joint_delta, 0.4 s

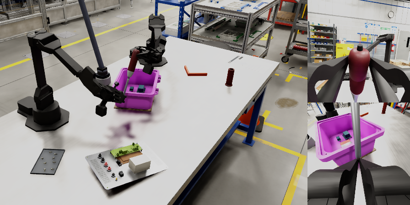R joints 13 1 127 67 61 64, 350 -234 126, -2 83 -56, 100 -1 -4, 2. L joints 52 36 65 116 48 65, 359 -138 317, -9 -98 19, -100 10 1, 35. Camera 1162 -1195 852, -47 72 -52, 83 56 3

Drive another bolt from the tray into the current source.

R501498496496502508498 L499499500501500500490
